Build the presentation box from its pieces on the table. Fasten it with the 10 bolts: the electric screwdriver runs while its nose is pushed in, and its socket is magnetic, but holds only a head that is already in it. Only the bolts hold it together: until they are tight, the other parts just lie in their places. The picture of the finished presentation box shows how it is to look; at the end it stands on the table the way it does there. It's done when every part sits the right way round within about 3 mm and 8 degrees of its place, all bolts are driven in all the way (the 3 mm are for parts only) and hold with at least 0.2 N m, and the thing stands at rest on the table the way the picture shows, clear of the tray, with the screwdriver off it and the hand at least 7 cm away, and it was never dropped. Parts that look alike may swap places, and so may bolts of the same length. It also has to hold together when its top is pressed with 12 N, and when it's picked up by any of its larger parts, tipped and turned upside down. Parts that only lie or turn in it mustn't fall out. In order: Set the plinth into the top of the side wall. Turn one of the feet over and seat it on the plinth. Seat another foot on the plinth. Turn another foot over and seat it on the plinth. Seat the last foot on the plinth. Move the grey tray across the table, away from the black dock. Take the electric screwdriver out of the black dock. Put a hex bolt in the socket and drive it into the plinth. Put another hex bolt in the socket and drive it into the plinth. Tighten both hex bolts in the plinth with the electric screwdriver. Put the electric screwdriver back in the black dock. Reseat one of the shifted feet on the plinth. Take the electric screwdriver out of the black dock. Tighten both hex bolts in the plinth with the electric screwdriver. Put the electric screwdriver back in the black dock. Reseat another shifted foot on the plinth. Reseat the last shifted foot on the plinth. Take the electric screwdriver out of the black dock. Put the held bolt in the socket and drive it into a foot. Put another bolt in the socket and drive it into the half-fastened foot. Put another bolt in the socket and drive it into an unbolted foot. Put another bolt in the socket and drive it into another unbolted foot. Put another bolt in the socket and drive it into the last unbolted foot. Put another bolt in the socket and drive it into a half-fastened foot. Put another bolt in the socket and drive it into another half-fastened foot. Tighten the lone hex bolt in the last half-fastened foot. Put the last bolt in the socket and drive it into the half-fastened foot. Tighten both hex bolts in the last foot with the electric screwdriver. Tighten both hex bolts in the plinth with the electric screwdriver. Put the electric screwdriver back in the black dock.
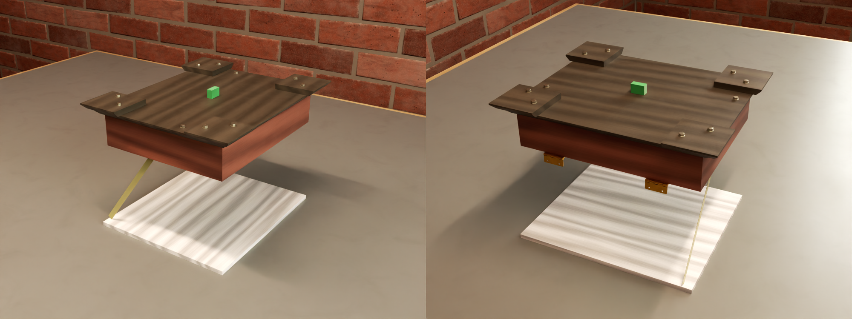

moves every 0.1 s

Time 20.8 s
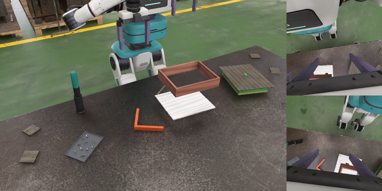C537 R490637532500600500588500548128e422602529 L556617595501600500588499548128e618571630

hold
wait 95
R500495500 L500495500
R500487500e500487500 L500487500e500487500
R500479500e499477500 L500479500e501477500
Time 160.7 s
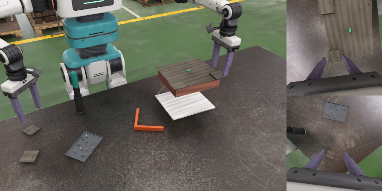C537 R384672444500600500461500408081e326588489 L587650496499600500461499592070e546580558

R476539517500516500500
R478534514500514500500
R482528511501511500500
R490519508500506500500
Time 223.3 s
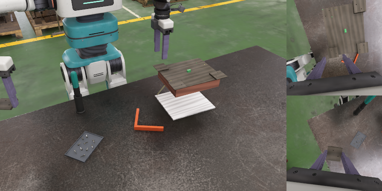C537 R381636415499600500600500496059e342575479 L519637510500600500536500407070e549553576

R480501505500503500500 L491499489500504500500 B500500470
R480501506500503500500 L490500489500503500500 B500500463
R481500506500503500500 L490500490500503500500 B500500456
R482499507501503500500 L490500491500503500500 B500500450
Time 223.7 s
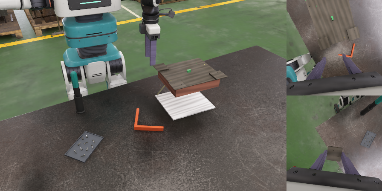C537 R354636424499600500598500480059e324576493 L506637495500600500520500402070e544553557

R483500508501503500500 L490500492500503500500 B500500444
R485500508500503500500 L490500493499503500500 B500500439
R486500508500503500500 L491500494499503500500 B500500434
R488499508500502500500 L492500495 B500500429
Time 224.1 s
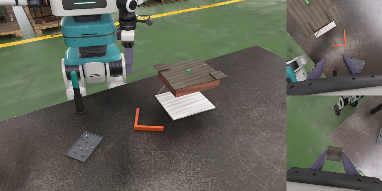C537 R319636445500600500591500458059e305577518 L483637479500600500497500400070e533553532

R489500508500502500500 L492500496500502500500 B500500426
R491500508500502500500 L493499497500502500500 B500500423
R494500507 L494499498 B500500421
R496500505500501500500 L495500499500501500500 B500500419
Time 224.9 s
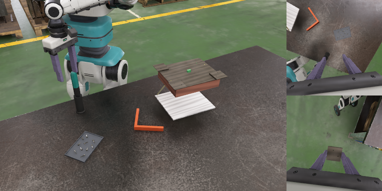C537 R262636517500600500557500418059e286578588 L420637464500600500447500415070e490554486

R501500498 L502500500 B500500423
R502500495 L503500500500499500500 B500500426
R503500492501499500500 L505500499 B500500431
R503499491 L507500498500498501500 B500500435
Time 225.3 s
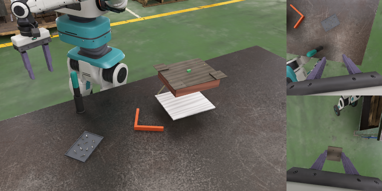C537 R251636554500600500538500407059e290577618 L394637468501600500430500429070e467554474

R502499489500498500500 L508500498500498500500 B500500440
R502500488 L509500498500498500500 B500500445
R501500486500498500500 L510500497500498500500 B500500452
R501499484500497500500 L511500496500497500500 B500500458
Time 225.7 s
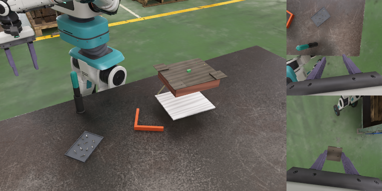C537 R248636579500600500524500403059e296577636 L378637474500600500421500439070e450554467

R501500482500497500500 L511500495500497500500 B500500465
R501500481500497501500 L511500495500497500500 B500500472
R501500481500497501500 L512500495500497500500 B500500480
R501500480500497500500 L514500494500497500500 B500500488
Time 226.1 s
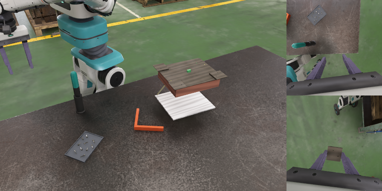C537 R247636586499600500520500402059e299576641 L373637476500600500418500442070e445554464

R501500479500496500500 L514500493500497500500
R500500480500497500500 L512501494500497500500
R500500485500498500500 L509501496500497500500
R500500492 L505500498
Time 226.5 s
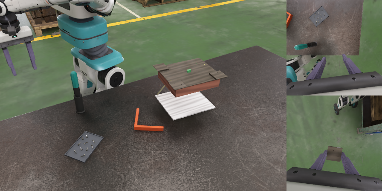C537 R248636579500600500524500403059e298576635 L377637473500600500421500439070e450554463

R500500497500499500500 L502499500
hold
L500500500
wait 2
R500500499 L501500500
R500500500 L500500500
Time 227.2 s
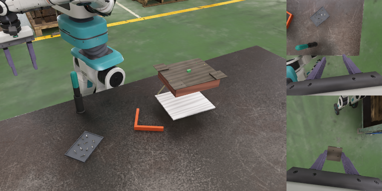C537 R248636578500600500524500403059e298576634 L378637473500600500421500439070e450554463

hold
L501501499500501500540
L504503497500502500540
L509507493500504500540
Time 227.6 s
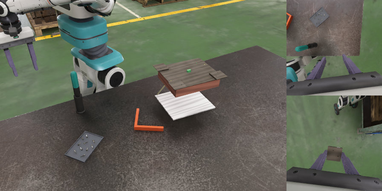C537 R248636579500600500524500403059e298576634 L379638472500600500419500441070e451555463

L517513487500508500540
L524518481500512500540
L529522478500514500527
L532524477500515500500
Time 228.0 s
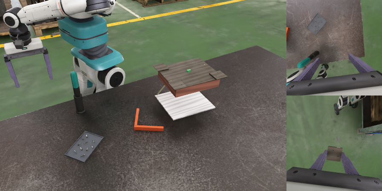C537 R248636579500600500524500403059e298576634 L390647464500600500410500457120e461561460

L535526479500515500500e534526497
L535527479500515500500
L534526478499516500500e532527502
L532525476499516499500
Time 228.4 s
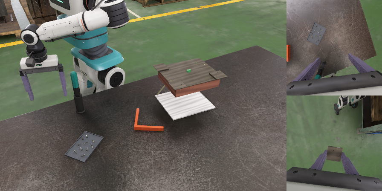C537 R248636579500600500524500403059e298576634 L405658454500600500402500480120e476572460

L532524475500515499500
L532524476500515500500
L532526477499515500500
L532526477499516500500e520516508
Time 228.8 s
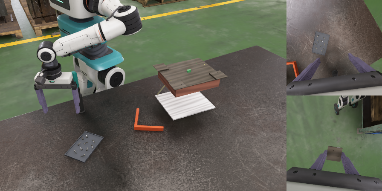C537 R248636579500600500524500403059e298576634 L419670444500600500400500504120e487580463

L532525478500516500500
L532525478500515500500
L532525477499515500500
L529525478499514500500
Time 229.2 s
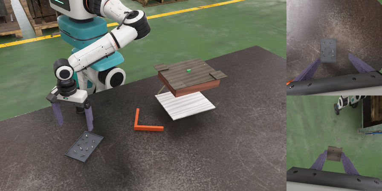C537 R248636579500600500524500403059e298576634 L433681434500600501404499527120e494585466

L523523482500512499500
L517520487500509499500
L510513492499505500500
L504507495499502500500
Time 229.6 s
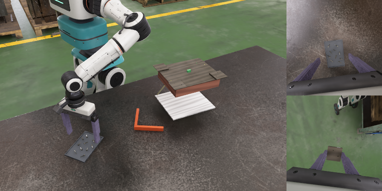C537 R248636579500600500524500403059e298576634 L440688429500600501407500538120e494587466

L501503498
hold
hold
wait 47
L500500500500500500494
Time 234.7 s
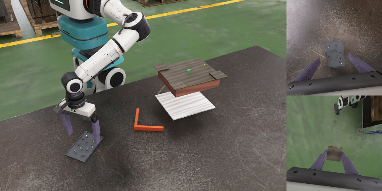C537 R248636579500600500524500403059e298576634 L440689428500600500407500538120e494587466

L500503500
L499506500
L498511501500501501504
L498516502e496507498
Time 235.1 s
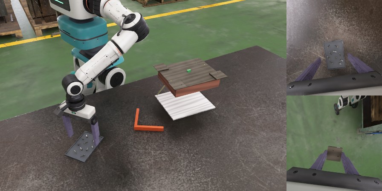C537 R248636579500600500524500403059e298576634 L439692429500600501408500539114e493587466

L498518502500501500500
L498518501
L498515500e494506497
Re500497501 L500513501
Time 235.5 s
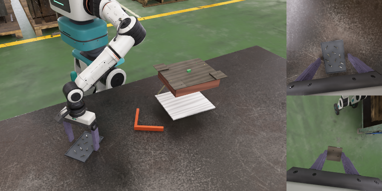C537 R248637579500600500524500403059e298578634 L438700429500600501408500539114e490590464

L500509500e498503499
Re500497500 L499505499
L501502500500501500500e502505501
hold
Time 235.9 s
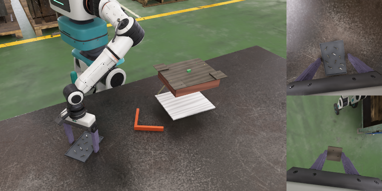C537 R248637579500600500524500403059e298577634 L438702429500600501408500540114e488590463

hold
L499499499500500500460
L500501500500500500460
L500501500500500500460
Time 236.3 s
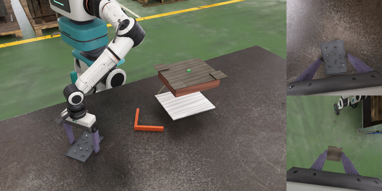C537 R248636579500600500524500403059e298577634 L438702429500600501408500540114e489591464

hold
hold
hold
hold
L500500501500500500460
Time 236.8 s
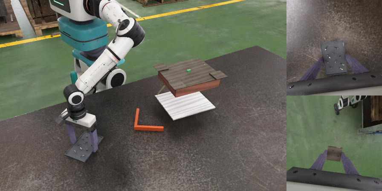C537 R248636579500600500524500403059e298577634 L439702429500600501408500540096e489591464

L499500501500500500490
L499500501500500500490
L499500501500500500490
hold
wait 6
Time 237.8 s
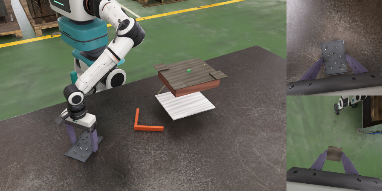C537 R248636579500600500524500403059e298577634 L438702429500600500408500540096e489591464

hold
hold
hold
hold
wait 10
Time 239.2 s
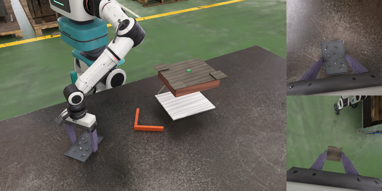C537 R248636579500600500524500403059e298577634 L438702429500600500408500540096e489591464

hold
hold
hold
hold
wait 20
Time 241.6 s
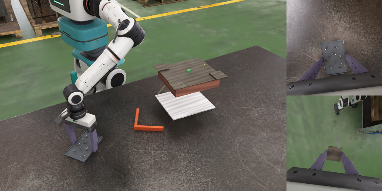C537 R248636579500600500524500403059e298577634 L438702429500600500408500540096e489591464

hold
hold
hold
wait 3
L500497500
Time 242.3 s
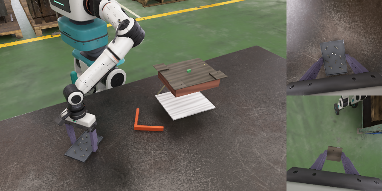C537 R248636579500600500524500403059e298577634 L438702429500600500408500540096e489591463

L500493500
L499485499
L497476498
L498466498
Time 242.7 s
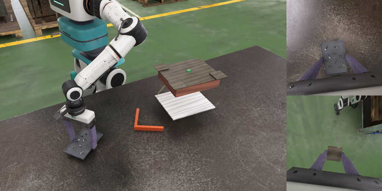C537 R248636578500600500524500403059e298577634 L438695429500600501408500540096e491590465

L499462498
L498459499
L498456500
L498453500
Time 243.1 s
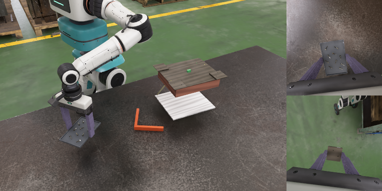C537 R248636578500600500524500403059e298577634 L438678428500600500408500540096e497588468

L499452500
L500452500
L500452500
L500452500
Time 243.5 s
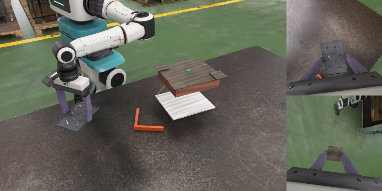C537 R248636578500600500524500403059e298577634 L438657428500600501408500540096e500587470

L501451500
L502454501
L501460502
L500470501
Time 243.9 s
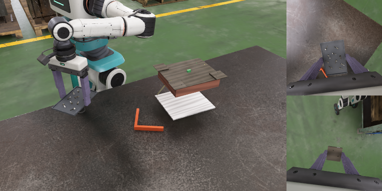C537 R248636578500600500524500403059e298577634 L439639429500600500408500540096e500585470

L498480500
L498488500
hold
hold
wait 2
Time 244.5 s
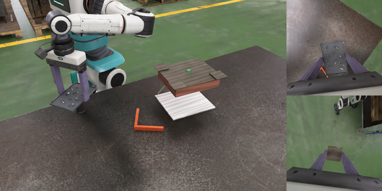C537 R248636578500600500524500403059e298577634 L438636429500600501408500540096e499584469

hold
B500500498
R500500507500501500500 L495497500500501500500 B500500487
R499500520500503500500 L483497499500503500500 B500500469
R499501534499505500500 L468496500500505500500 B500500453
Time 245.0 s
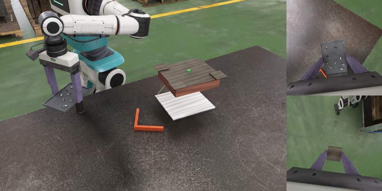C537 R248636590499600501518501402059e301578642 L429637427500600501411499546096e492584465

R501501540499506499500 L463495503499506500500 B500500444
R503500533500505499500 L471496504499505500500 B500500442
R504499517500503500500 L485496502499503500500 B500500447
R501499499500500500500 L502497499500500501500 B500500459
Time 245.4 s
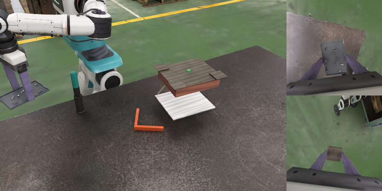C537 R254636633500600500494500400059e317579673 L389636432501600500425500566096e460580453

R496500482501497500500 L518497496500497501500 B500500476
R492500467501495500500 L531498493500495500500 B498500493
R491499462501494500500 L535498492500494500500 B492500501
R494499471500495500500 L528497494500495500500 B482500502
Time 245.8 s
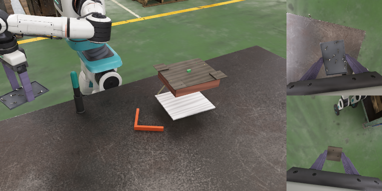C537 R253637628501600501496501400059e317578668 L394637431500600500423500564096e465584454

R497499486499497501500 L516495499500497500500 B472500500
B463500500
R500499500 L502495502 B455500500
R501499500 B448500500
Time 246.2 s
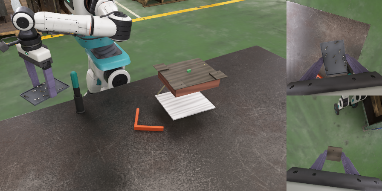C537 R266637631500600500499500400059e329578672 L412636438500600500422500562096e482585462

B442500500
B438500500
L501497501 B435500500
B433500500
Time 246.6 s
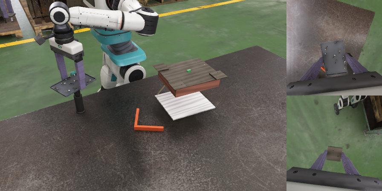C537 R290636644500600500499500400059e353578685 L437636451500600500421500562096e506585475

B433500501
B436500501
B439500500
B443500500
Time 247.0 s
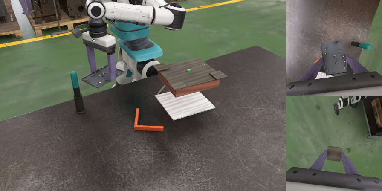C537 R316636658500600500499500400059e379578699 L463636464500600500421500562096e532585489

B449500500
B456500500
B464500500
B473500500
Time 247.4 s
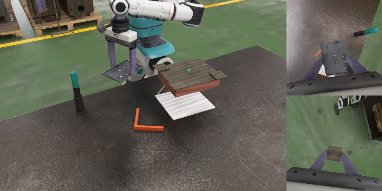C537 R334636667500600500499500400059e396578708 L480636474500600500421500562096e550585498

B482500500
hold
R499501499 L500497500 B499500503
R498501495500499499500 L503497499500499500500 B501500508
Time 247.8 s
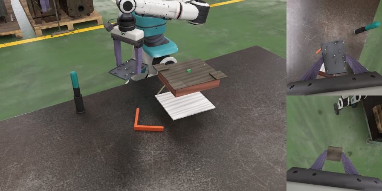C537 R338636669500600500499500400059e400578710 L485636476500600500421500562096e554585501

R498500490500498500500 L509497499500498500500 B500500515
R498499486501498501500 L514497499500497500500 B499500522
R498499484501497500500 L516497499500497500500 B499500529
R498500483500497500500 L516497499500497500500 B500500535
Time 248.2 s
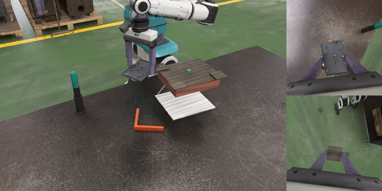C537 R335636652500600501509501400059e394577697 L500636474500600500415500553096e566586505

R498501483500497501500 L516497499500497500500 B500500541
R499500484500497501500 L515497501500498500500 B500500546
R500499484500497500500 L515497502500498500500 B500500552
R501500485499498500500 L514497502500497500500 B500500557
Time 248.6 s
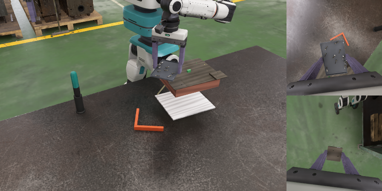C537 R334636619500600501528501404059e385577674 L529636475500600500407500537096e588589518

R501500486499498500500 L513497502501497500500 B500500562
R502499487500498501500 L513496503500498500500 B500500566
R503500488500498501500 L512496503500498500500 B500500570
R503500489500498500500 L510497504500498500500 B500500574
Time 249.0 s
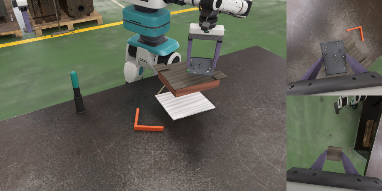C537 R343636578500600501549501413059e380577642 L566636484500600500401500514096e612591539

R503500490500498500500 L508497504 B500500577
R503500492 L507497504500499499500 B500500579
R502500495499499500500 L506497504500498500500 B500500580
R502500496499499500500 L504497504 B500500582
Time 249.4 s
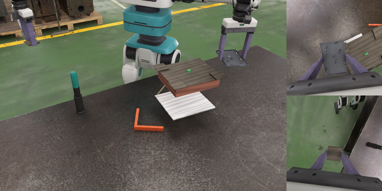C537 R363636535500600501570501429059e384577607 L604636504500600500401500487096e633592570

R502500497 L502496503 B500500583
R502499498 L501496502 B500500583
B500500582
R499500501 B500500581
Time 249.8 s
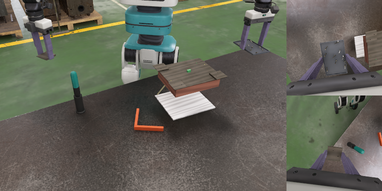C537 R394636500500600501586501450059e395577575 L634636533499600500408499462096e645592604

R498500502 L498497500 B500500579
R497500502 L498497498 B500500577
R495500502 L497497497 B500500575
R494500503 L497497496501501500500 B500500572
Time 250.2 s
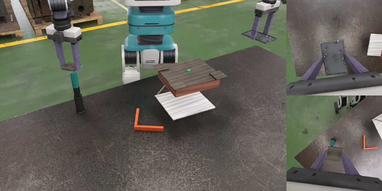C537 R428636477499600500596501472059e412577550 L654636565499600500419499441096e648592636

R493500504500501500500 L496497494 B500500568
R491500504500502500500 L496496492500502499500 B500500564
R489500504500502500500 L496496491 B500500560
R488500505500502499500 L496496490500502500500 B500500555
